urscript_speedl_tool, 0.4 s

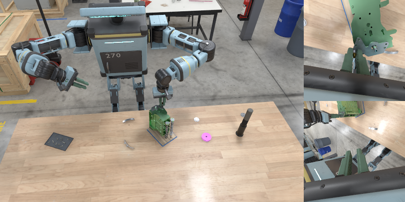R -348 781 867, 67 69 28, -57 71 -42, 13. L 58 993 935, 1 100 1, -99 1 -13, 9. Base. Camera 1191, 0 72 69, 100 0 0

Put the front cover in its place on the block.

speedl(in_tool([0.000, 0.000, 0.000, 0.00, 0.00, 0.00]), a=5) # right
rq_move(225) # right
speedl(in_tool([0.000, -0.001, 0.004, 0.00, 0.00, 0.00]), a=5) # left
rq_move(255) # left
set_base([0.000, 0.000, 0.000])
